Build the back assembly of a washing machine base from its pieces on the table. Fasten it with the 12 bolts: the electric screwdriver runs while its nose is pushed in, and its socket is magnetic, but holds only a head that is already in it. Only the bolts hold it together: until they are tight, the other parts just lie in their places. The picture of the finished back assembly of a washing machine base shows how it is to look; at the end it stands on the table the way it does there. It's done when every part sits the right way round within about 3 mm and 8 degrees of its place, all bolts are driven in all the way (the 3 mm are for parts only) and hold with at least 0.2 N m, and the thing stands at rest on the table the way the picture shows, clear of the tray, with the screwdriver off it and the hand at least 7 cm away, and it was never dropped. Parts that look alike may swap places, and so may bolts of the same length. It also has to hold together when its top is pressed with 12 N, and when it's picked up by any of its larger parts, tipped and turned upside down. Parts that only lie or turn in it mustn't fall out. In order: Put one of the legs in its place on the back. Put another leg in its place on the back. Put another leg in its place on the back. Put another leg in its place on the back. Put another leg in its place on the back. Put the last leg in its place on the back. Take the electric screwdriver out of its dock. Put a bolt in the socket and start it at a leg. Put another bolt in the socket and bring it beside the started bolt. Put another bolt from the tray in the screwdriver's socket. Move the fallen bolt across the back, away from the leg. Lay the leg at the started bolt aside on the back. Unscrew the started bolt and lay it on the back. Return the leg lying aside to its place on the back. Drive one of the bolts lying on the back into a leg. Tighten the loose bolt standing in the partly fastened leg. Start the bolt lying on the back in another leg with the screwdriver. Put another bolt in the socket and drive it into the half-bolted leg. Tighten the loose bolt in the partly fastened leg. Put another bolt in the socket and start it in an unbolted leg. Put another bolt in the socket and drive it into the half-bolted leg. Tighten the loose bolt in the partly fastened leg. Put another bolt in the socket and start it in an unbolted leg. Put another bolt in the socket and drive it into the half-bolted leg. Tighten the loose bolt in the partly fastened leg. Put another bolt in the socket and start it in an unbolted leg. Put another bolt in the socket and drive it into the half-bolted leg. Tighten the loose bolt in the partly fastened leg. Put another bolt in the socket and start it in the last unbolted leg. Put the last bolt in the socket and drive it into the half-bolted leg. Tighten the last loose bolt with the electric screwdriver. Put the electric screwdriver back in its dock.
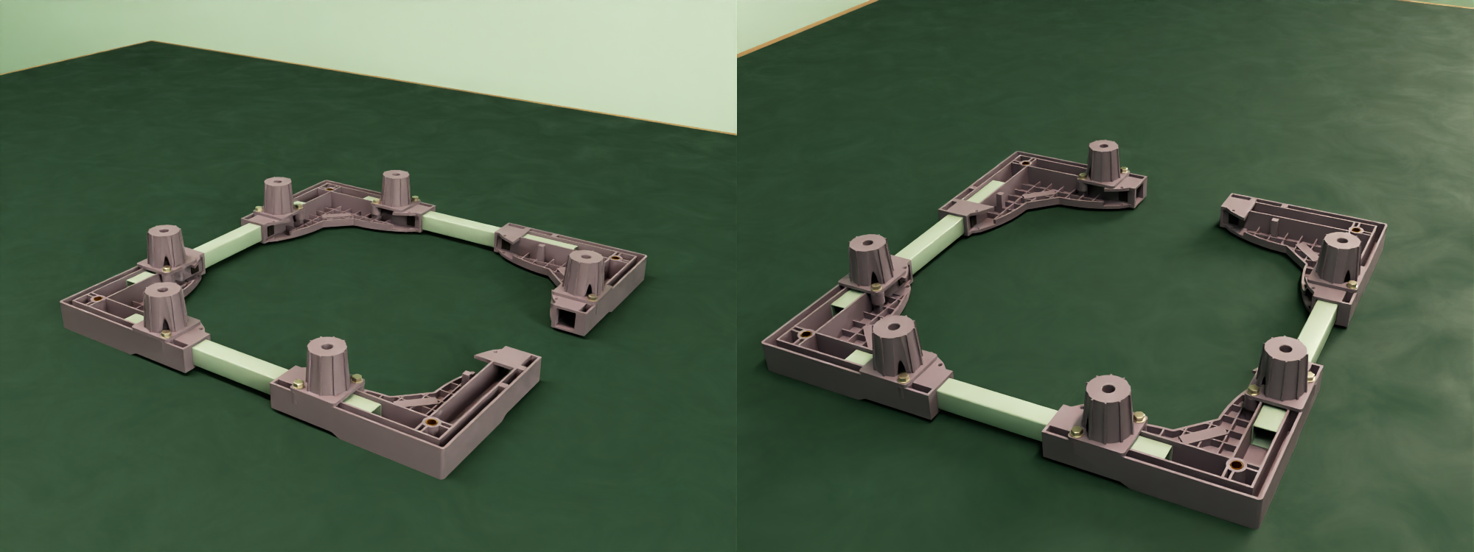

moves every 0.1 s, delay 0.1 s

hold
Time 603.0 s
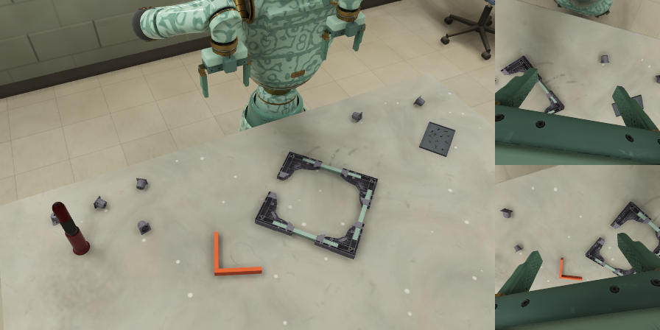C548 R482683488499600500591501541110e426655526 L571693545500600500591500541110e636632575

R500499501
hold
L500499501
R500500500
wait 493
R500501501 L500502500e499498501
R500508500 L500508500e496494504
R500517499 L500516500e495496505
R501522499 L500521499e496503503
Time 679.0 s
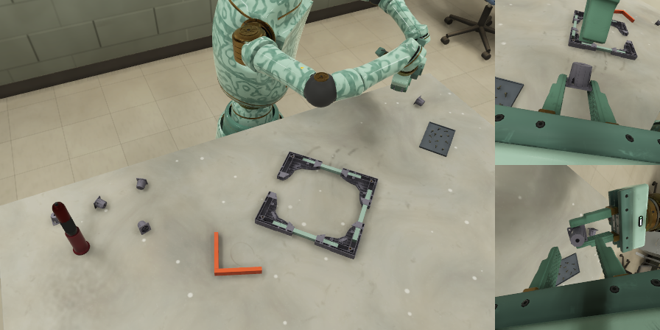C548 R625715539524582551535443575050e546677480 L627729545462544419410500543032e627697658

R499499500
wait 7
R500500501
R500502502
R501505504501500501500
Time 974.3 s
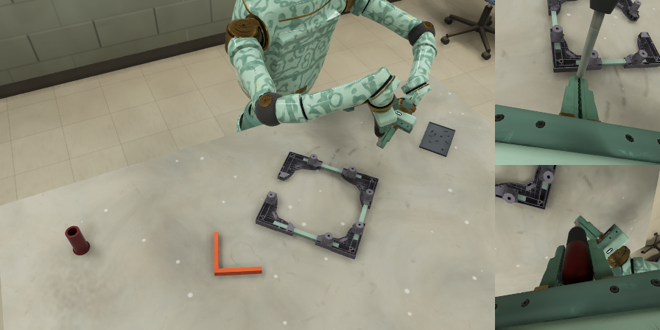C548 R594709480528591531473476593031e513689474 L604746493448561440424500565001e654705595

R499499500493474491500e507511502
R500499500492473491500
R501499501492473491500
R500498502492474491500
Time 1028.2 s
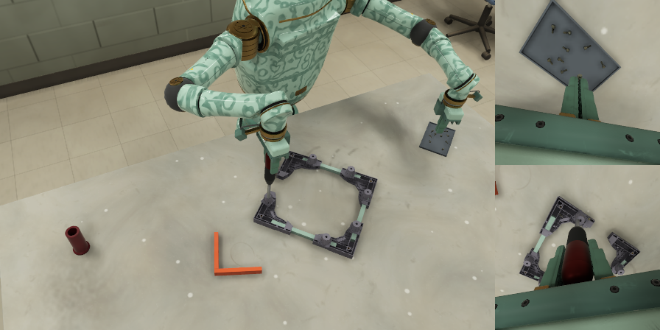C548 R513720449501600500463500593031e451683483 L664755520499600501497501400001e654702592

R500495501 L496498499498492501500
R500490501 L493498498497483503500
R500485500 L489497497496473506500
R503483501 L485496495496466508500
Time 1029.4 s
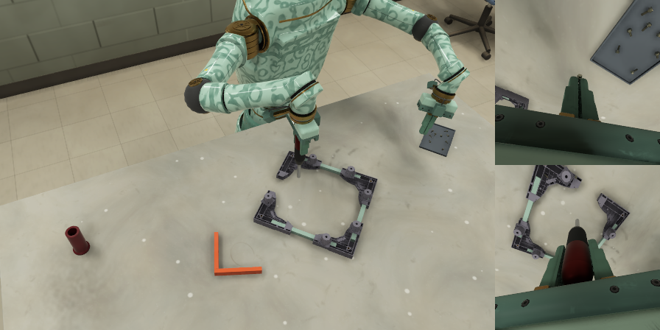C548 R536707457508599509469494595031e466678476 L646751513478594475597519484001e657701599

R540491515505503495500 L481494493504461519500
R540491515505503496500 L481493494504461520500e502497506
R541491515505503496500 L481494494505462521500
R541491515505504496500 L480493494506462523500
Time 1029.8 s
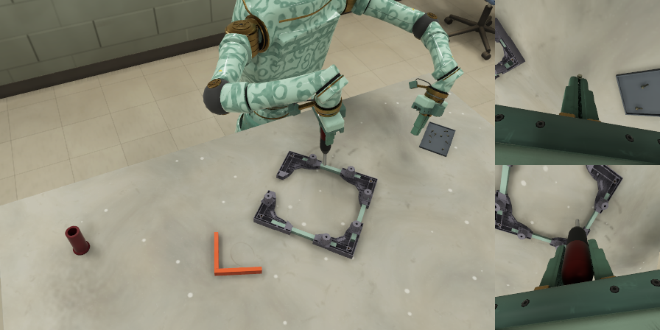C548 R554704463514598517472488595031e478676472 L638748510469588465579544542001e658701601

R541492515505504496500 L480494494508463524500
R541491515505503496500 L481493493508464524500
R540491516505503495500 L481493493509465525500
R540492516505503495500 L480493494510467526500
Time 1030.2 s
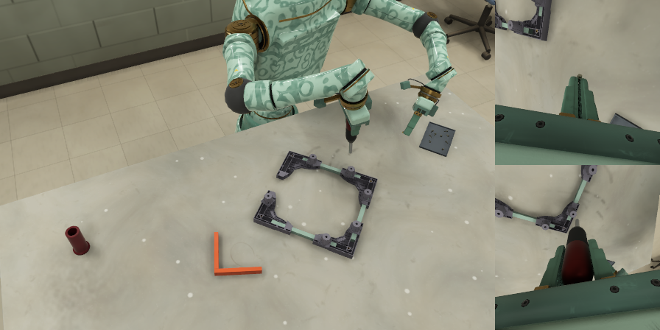C548 R572701470520595524476481595031e493675471 L630746507461580455525556579001e658701603

R540493515505503496500 L480493495511467527500
R537496514505503497500 L480493495512468528500
R532501513504503497500e525508504 L481493495512469529500
R523506511503502497500 L481494493512472528500
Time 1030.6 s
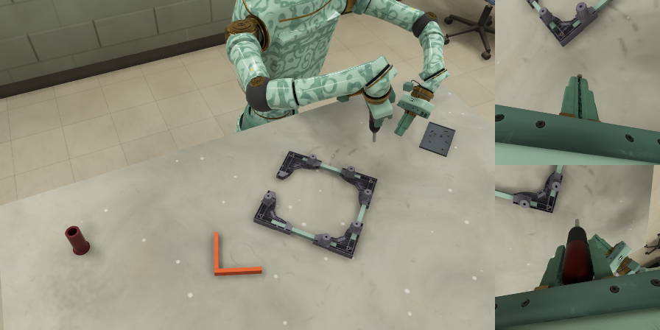C548 R589699476526592530479475595031e506674473 L621744505453571447463538585001e659702604

R514510508 L481495492512474527500
R508510505 L480498490509480522500
R504508504 L481502488506487515500
R501503503 L483505486504492508500
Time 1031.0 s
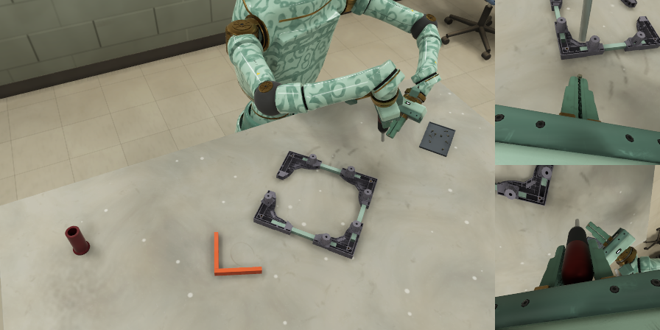C548 R595703479528591531480474594031e512678473 L612743501448562441428505569001e658703603

L484507485502496503500
L488506488
L492505492
R500499501 L496502496
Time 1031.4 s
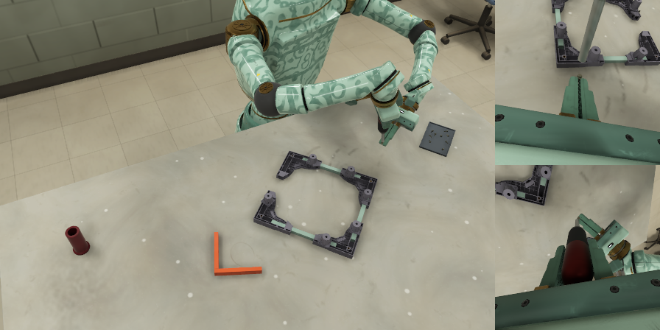C548 R595704480528591531480474594031e512679473 L606746495448561440424499565001e655705597

hold
hold
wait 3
B500496491
B499490476
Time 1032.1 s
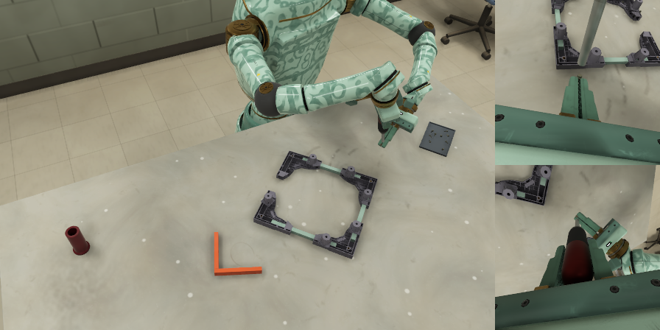C548 R595704480528591531480474594031e512679474 L606746494449561440424500565001e654705596

R497498498501500499500 B498483459
B497477446
B496474439
B496474439
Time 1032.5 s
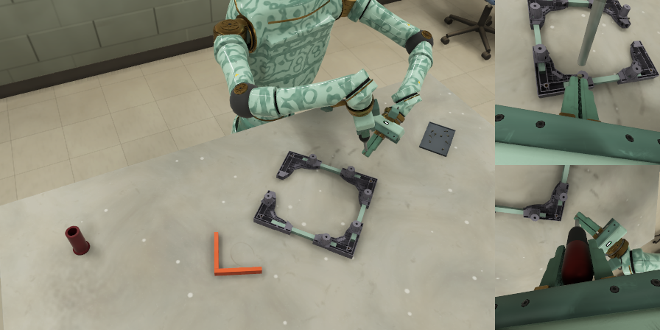C548 R575704468532591528491473596031e491679472 L586746481442561446432500573001e646705577

B496475443
L500499501 B497479453
B499486468
B500494484
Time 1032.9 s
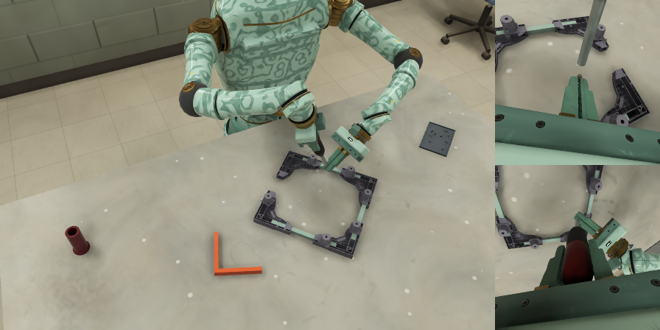C548 R541704457536590523507473596031e460679474 L554746467434561457445500584001e630705552

B501495487
B502489475
B503482459
B504477446
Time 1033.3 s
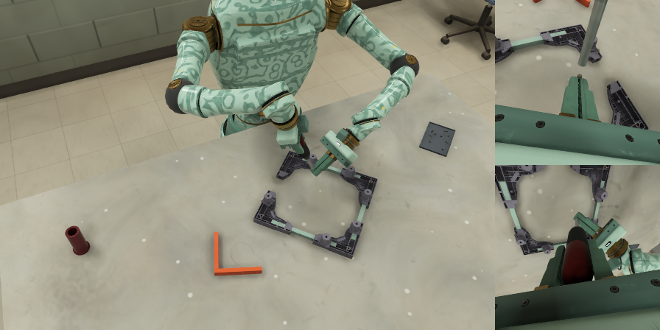C548 R530704454537591520513474596031e449679476 L544746464431561461450500587001e624705543

B505474440
R500498502 B505474440
B504476444
B504481455
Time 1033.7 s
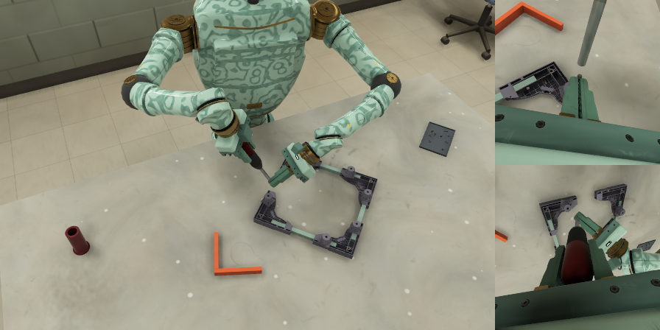C548 R494704446540591513530473592031e418679482 L510746453425561473466500594001e603705517

B503487470
hold
hold
hold
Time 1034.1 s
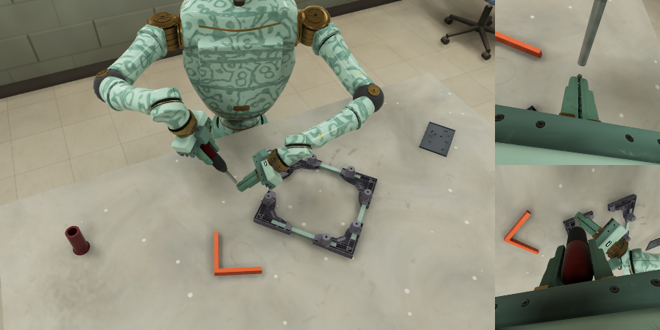C548 R474704445542590510538473588031e403679488 L490746450424561481475500597001e589705505

hold
hold
hold
hold
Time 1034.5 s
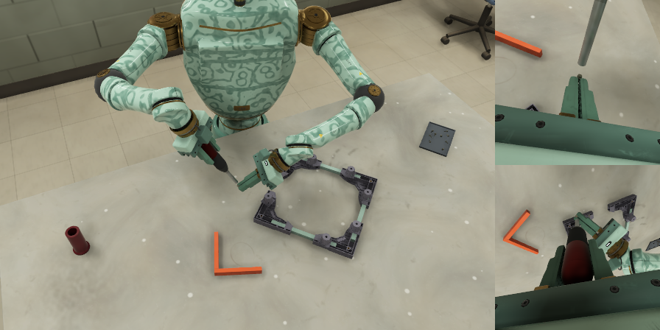C548 R474704445541591510538473589031e403679488 L491746450423561480475500597001e590705506

hold
hold
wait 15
R500499501
R500502502
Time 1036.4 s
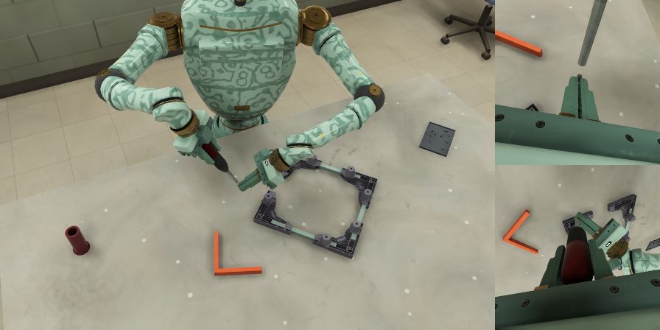C548 R475704445541591510538473589031e403679488 L491746450423561480475500597001e590705506

R500504502
R499505503
R499505503
R501505502
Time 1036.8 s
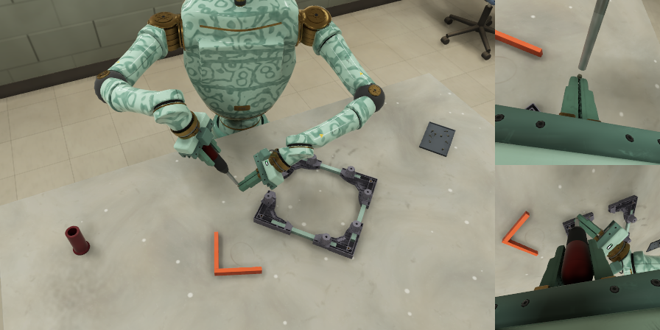C548 R474707446541591510538473589031e402681488 L491746450423561480475500597001e590705506

R502504502
R502502501
R501500501
R501500501
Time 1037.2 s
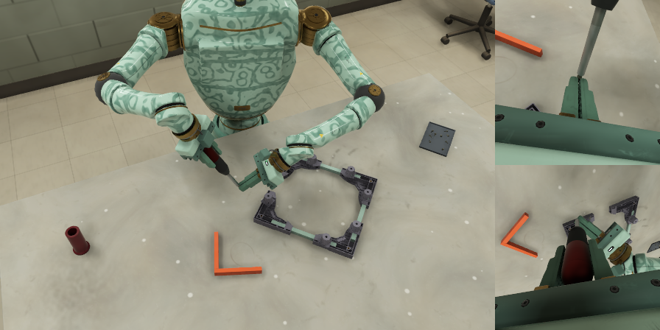C548 R475709446541591510538473589031e402682488 L491746450423561480475500597001e590705506

R500500501
R500500500 L500499501
hold
R501499501
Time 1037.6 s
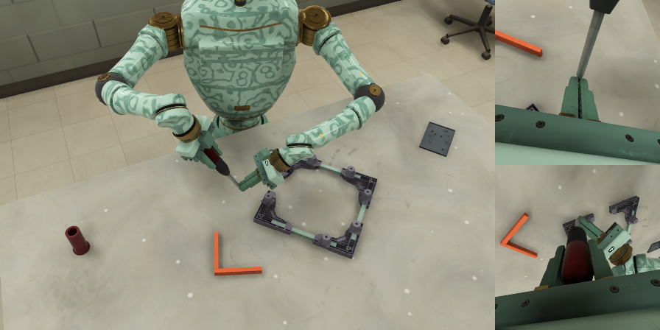C548 R475710446541590510538473589031e402683488 L491746451423561480475500597001e590705506

R501498502499499500500
R501498502497495499500
R500499502495489498500
R499500502492482497500
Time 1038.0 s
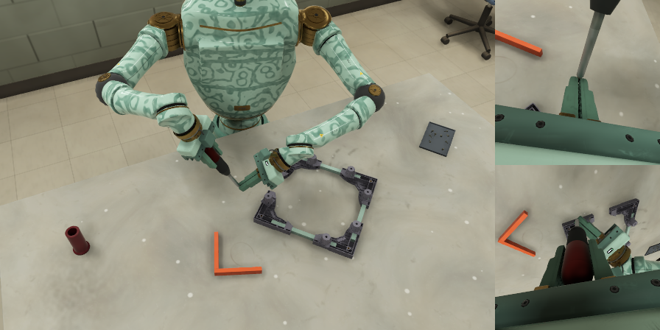C548 R476709446541591509533476591031e403683488 L491746451423561480475500597001e590705506

R499500501489477497500
R500499500488474497500
R500499500488474497500
R501499501488473497500
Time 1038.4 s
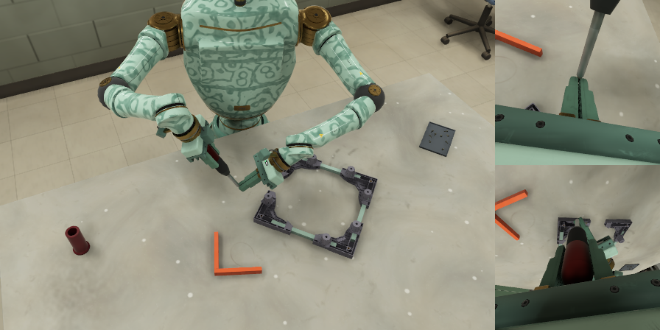C548 R475710446542590510497490600031e403686488 L491746451424561480475500597001e590705506

R501499501488473497500
R500499502488473497500
R500500502488474497500
R500500501488474497500
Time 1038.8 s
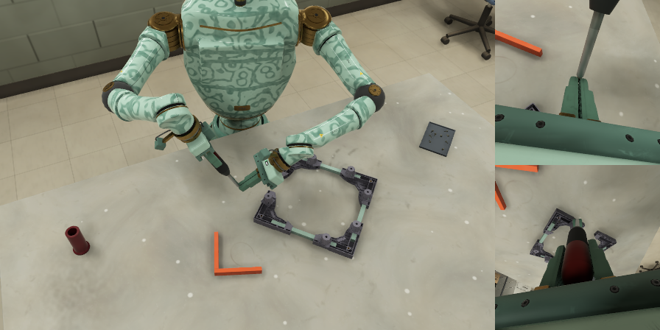C548 R475710446542590510458509590031e405689487 L491746451423561480475500597001e590705506

R500499501488473497500
R500499501488473497500
R500499501488473497500
R500499501488473497500
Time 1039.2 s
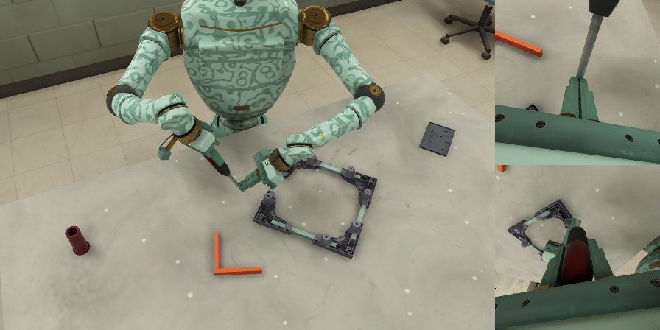C548 R475710446542590511427527563031e408693487 L491746451423561480475500597001e590705506

R500500501488475497500e508511500
R500499501489476497500
R500499501490479498500
R500499501493485498500
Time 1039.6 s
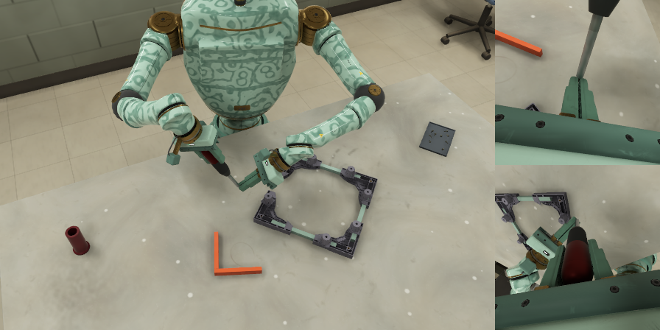C548 R475710446541590511411538525031e411696487 L491746451423561480475500597001e590705506

R500499501496491499500
R500499501498496499500
hold
hold
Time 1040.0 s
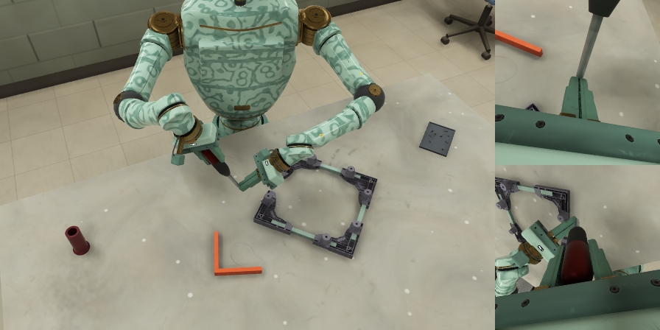C548 R475710446542590511409540512031e412698487 L491746451423561480475500597001e590705506

hold
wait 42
L500499501500500500540
L500499501500500500540
L500500500500500500540
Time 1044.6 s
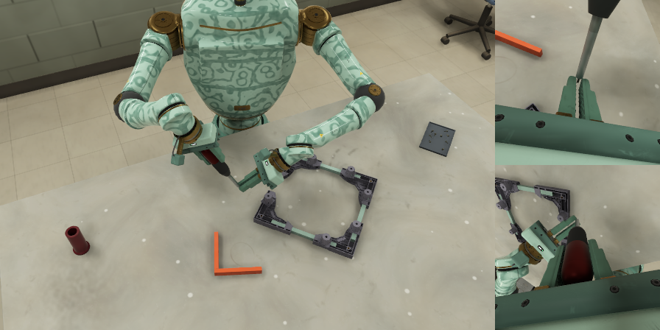C548 R475710446542590511409540512031e412698487 L491746451423561480475500597022e590705506

L500500500
L500499501
hold
hold
R499496501 L502498501
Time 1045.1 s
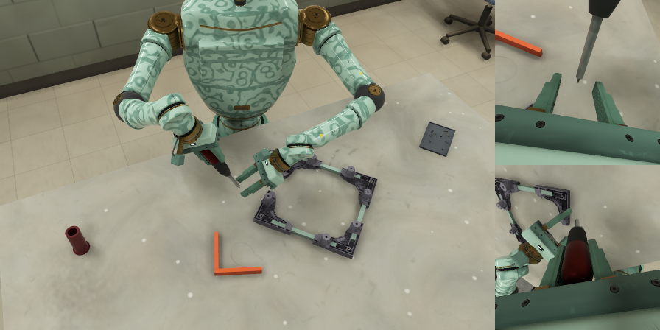C548 R475710446542590511409540512031e412698487 L491746451423561480475500597046e590705506

R498494500 L505495502
R495490500500502501500 L510491503499501499500
R490486502501504503500 L515489504497503499500
R484484504502508506500 L515489504492507496500
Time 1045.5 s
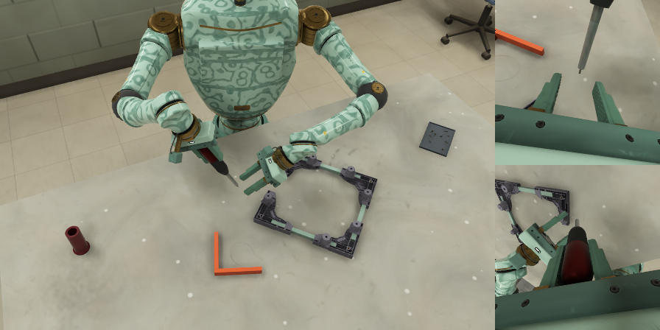C548 R474708446541591511409539514031e411696487 L494743451424561480476501597046e592704507

R480485507502513509500 L514492502485513493500
R476487511503518512500 L510495500478520490500
R474490513503522514500 L507499499473526486500
R472493514502524515500e475467510 L504501497470530485500
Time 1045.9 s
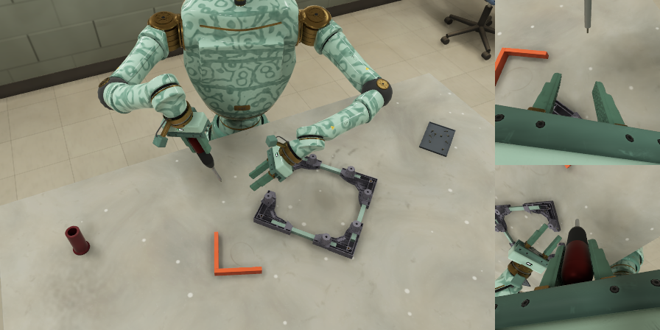C548 R464702450528596506410524536031e403686488 L500741451427566482501528596046e595702508

R472494514501524515500 L504502496470532485500
R474495513500523514500 L504503497470533485500
R478497511500520512500 L504502497472534485500
R482498509499515509500 L505502497473535485500
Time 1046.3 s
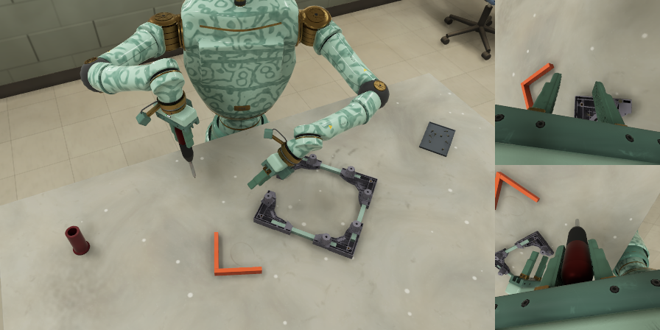C548 R453701455508600500425506566031e394673492 L502742449435574484552560561046e592702506

R488498506499510506500 L504502497473535486500
R494498503500506503500 L504502497474536486500
R499498502 L505503497476537486500
R500499501 L505502498477538486500
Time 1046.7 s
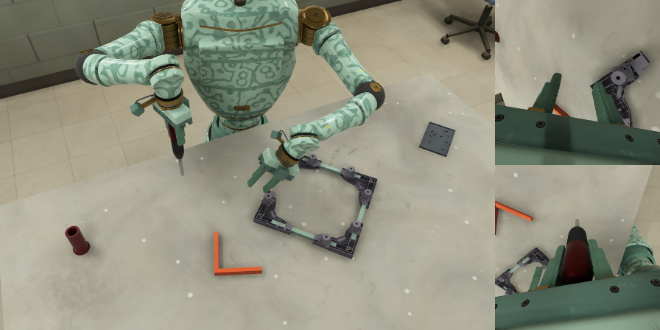C548 R449701457500600499434501575031e391668495 L504743447443581486582557498046e589702504

L505502498478539486500
L504501497479540487500
L504502497480541487500
L504502497481542488500
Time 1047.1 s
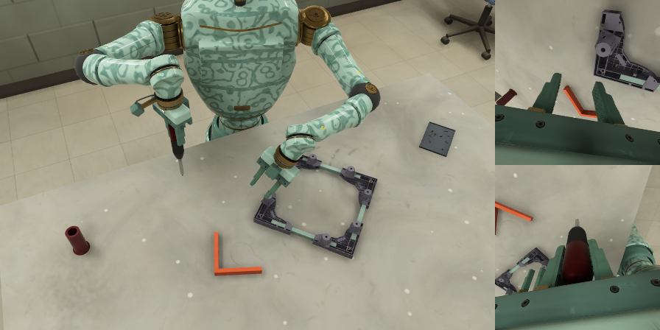C548 R449701457500600499434501575031e391668495 L505744445453588490570530436046e585702502

L505502497482542488500
L504502497483542488500
L504501497485542488500
L505501497486543489500
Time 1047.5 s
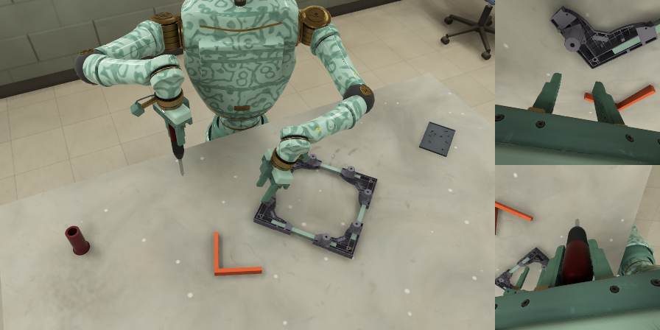C548 R449701457500600499434501575031e391668495 L507745444464593493518499402046e580702499

L505501497487544489500
L505501497488544489500
L504501497490544490500
L504501498491545490500
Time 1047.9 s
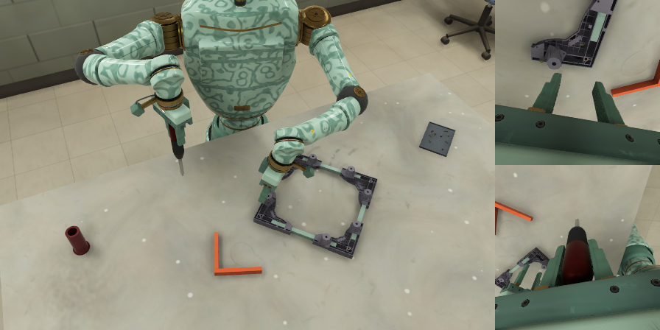C548 R449701457500600499434501575031e391668495 L509746443476597495452484414046e574701497

L505501498492545490500
L505501497494545491500
L505502497495546491500
L505502497496546492500
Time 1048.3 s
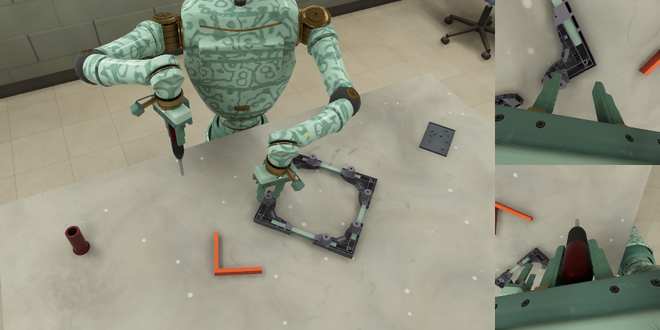C548 R449701457500600499434501575031e391668495 L511747442487599498407487467046e569701496

L505502498498544492500
L504504499499539493500
L503508498499531494500
L503512499499521496500
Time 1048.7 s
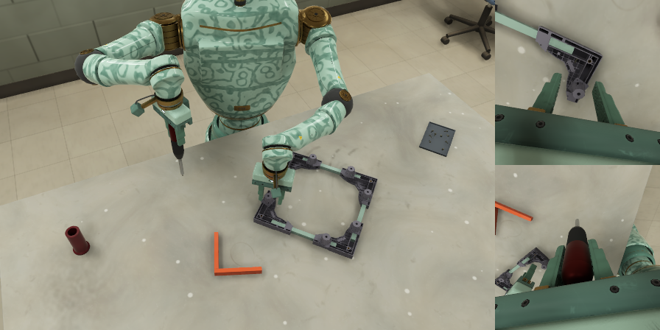C548 R449701457500600499434501575031e391668495 L513749441498600500404498528046e563702495

L502514500500511498500
L501513501500505500500
L500509501
L500504500
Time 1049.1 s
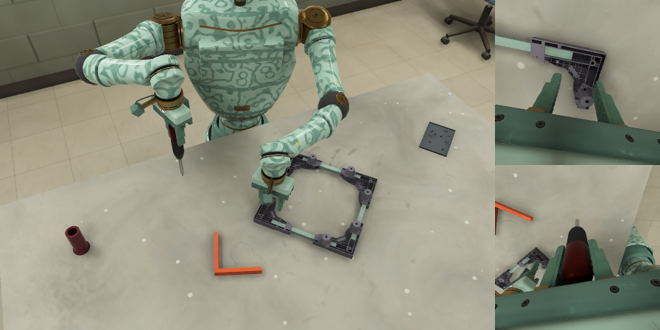C548 R449701457500600499434501575031e391668495 L514755441500600500410500544046e561705495

hold
hold
hold
hold
hold
L500499501
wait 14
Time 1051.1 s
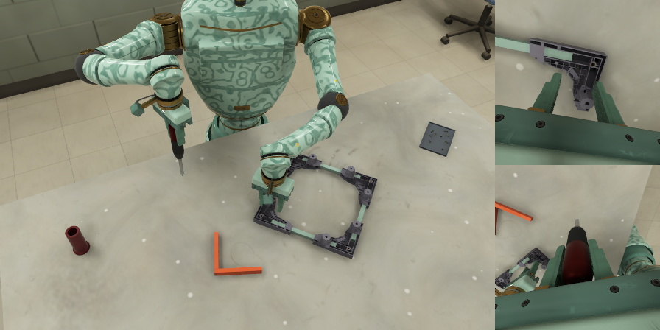C548 R449701457500600499434501575031e391668495 L514755441500600500410500543046e561706496

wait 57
L500500501500500500491
L500502501
L501504501500500500482
L501505501
L501507500500500499487
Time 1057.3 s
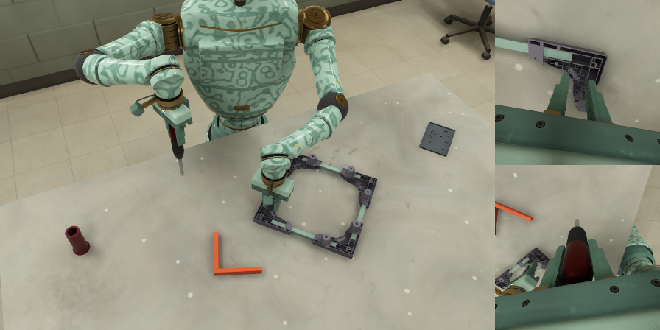C548 R449701457500600499434501575031e391668495 L514756441500600500410500543023e561706496

L500508500
L500507501
L501507501
L501507501
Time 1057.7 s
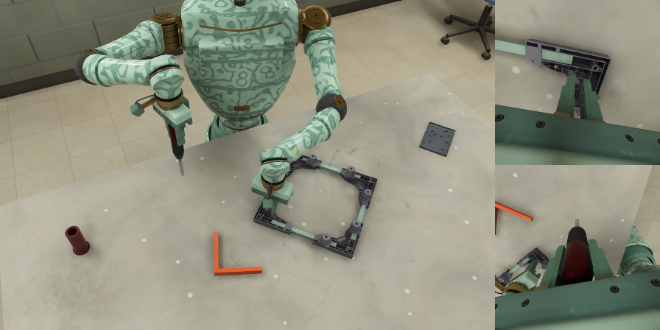C548 R448701457500600499434501575031e391668495 L514760441501600501410501543009e560708496

L500506501
L499503500
L500501500
hold
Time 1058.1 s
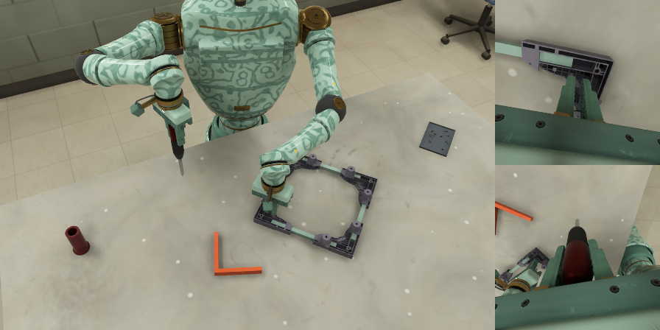C548 R449701457500600499434501575031e391668495 L515763441501600501410501543009e560709497

L500499501
hold
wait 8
L500501501
L500502500500499501500
